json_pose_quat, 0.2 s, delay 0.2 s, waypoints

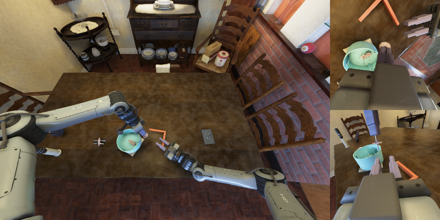R 378 35 135, 57 81 -9, 82 -58 0, 24. L 423 136 190, -21 -25 -95, -81 -49 31, 3. Base. Head 0 62. Camera 224 0 862, 47 0 -88, 0 -100 0
{"right": {"position": [0.378, 0.035, 0.135], "rotation": [0.311, -0.656, -0.340, -0.597], "gripper": 0.024}, "left": {"position": [0.423, 0.136, 0.190], "rotation": [0.162, 0.864, -0.476, -0.032], "gripper": 0.003}, "base": [0.000, 0.000, 0.000], "head": [0.000, 1.081]}

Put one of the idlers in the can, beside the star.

{"right": {"position": [0.378, 0.036, 0.135], "rotation": [0.309, -0.658, -0.343, -0.595]}, "left": {"position": [0.423, 0.210, 0.166], "rotation": [0.020, 0.915, -0.400, -0.054], "gripper": 0.000}, "base": [0.000, -0.001, 0.000], "head": [0.008, 1.083]}
